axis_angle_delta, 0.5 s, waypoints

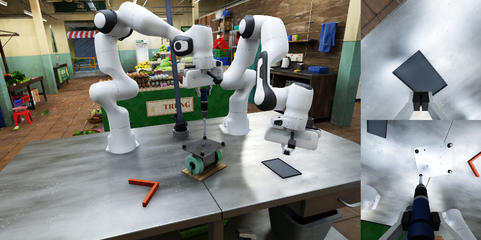R 353 29 336, 1 1 -100, 31 -95 -1, 31. L 566 316 97, 0 -15 -99, -60 -79 12, 3. Camera 1300 -319 541, -92 23 -31, 25 97 -5

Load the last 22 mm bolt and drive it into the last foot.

right position: -0.1 0.0 -0.8; rotation: 0.97 -0.24 -0.09 0.2; gripper: 0.0
left position: -1.2 -0.8 1.3; rotation: -0.27 0.20 0.94 21.4; gripper: 0.0
